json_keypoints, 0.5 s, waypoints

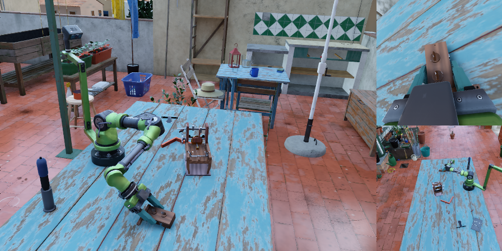R -17 -546 32, 54 -49 -68, -81 -53 -26, 57. Camera -461 -1364 811, 53 75 -40, 83 -56 4
{"arm": {"points": [-81.6, -486.8, 113.8, 14.1, -525.3, 41.4, -47.7, -566.0, 21.8]}}

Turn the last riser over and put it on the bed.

{"arm": {"points": [-80.8, -483.6, 139.5, 10.4, -524.5, 65.4, -43.1, -559.6, 48.4]}}
